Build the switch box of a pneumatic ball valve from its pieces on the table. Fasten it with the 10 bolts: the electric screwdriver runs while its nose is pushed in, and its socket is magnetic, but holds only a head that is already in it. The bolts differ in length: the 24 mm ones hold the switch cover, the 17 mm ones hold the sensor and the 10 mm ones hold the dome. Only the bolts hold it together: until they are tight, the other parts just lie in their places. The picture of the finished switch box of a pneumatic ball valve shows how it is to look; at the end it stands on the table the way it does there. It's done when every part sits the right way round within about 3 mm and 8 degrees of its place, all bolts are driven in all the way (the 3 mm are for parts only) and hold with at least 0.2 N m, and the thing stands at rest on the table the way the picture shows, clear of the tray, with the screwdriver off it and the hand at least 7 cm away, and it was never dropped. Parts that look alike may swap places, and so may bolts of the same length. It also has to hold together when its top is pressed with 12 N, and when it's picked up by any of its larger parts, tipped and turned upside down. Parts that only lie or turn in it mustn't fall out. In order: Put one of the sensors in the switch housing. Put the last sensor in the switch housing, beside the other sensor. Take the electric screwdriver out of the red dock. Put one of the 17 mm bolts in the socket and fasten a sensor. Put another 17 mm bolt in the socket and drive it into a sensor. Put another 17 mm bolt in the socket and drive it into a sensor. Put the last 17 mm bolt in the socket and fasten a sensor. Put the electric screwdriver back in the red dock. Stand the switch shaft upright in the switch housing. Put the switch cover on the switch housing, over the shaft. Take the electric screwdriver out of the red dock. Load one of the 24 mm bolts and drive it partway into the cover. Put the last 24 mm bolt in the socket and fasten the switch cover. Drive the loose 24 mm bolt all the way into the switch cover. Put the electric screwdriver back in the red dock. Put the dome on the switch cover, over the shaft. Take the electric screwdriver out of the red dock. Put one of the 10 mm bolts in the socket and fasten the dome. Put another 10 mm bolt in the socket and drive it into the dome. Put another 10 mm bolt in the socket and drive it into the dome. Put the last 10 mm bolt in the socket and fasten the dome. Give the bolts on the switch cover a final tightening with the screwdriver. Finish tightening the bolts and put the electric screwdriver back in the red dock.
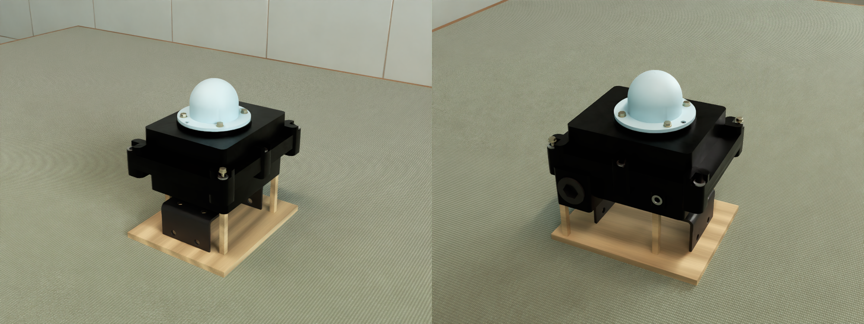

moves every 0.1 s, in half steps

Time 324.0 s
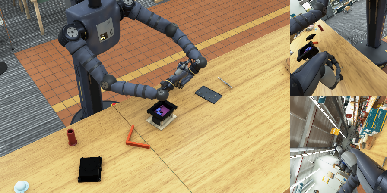C542 R544765624503447585599488490000t570593579i521538576m506531568r489530566l472541575e445797613 L546842656483597515586507551000t518460605i519447607m507455563r490457556l478458551e538781723

R503496496500512504500 L502482495502464508500
R503494496501512506500 L504484494504462509500e508498531
R504496498501512506500 L504486494504462509500
R504498498501514506500 L506484493503464507500
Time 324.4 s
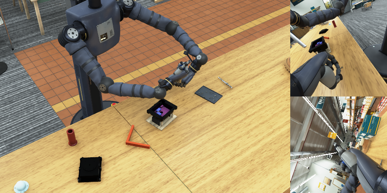C542 R545764623513447584598493480000t570593579i521538576m506531568r489530566l472541575e441802613 L547838654473596511568510573000t518460605i519447607m507455563r490457556l478458551e540781729

R504498498501514506500 L504486494503464507500
R504498498501514506500 L504486494502464508500
R503496496501514506500 L504486494502464508500
R503498496500514509500 L504486494504464509500
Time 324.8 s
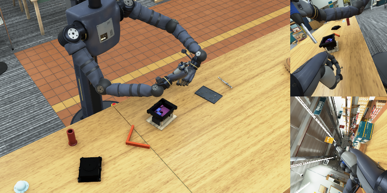C542 R547764622524447581595498470000t570593579i521538576m506531567r489530566l472541575e437805613 L548835652466594505545511589000t518460605i519447607m507455563r490457556l478458551e540782736

R503496496500514509500 L503488492504464509500
R501496497501514506500 L503490492502464508500
R503496496501514506500 L504490494503464507500e500494533
R504496498501514506500 L504490494503464507500
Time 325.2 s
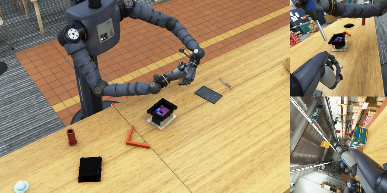C542 R548764621536449578592503460000t570593580i521538576m506531567r489530566l472541575e434807612 L548833650459591498518511598000t518460605i519447607m507455563r490457556l478458551e540781743

R506496499501514506500 L505490491503464507500
R505498497499514507500 L505490491502464508500
R504496498500514509500 L503490492502466513500
R504498498502514508500m500502494 L503492492500470520500
